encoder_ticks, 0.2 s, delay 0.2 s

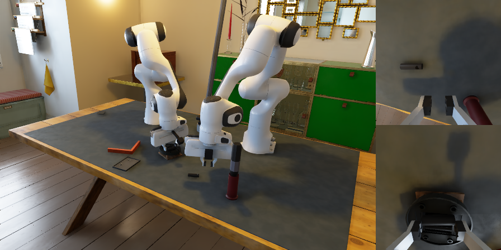R joints 21 29 25 130 -14 27 -193, 404 34 53, -10 4 -99, 93 -36 -11, 48. L joints -39 18 41 147 -30 23 -124, 499 301 84, 0 -1 -100, -45 89 -1, 20. Camera 1394 772 633, -79 -51 -35, -55 83 3
2284,2379,2332,3525,1887,2355,-148,48,1604,2247,2520,3715,1706,2311,632,20

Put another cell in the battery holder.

2350,2372,2273,3533,1820,2327,-72,40,1604,2247,2520,3715,1706,2311,632,20
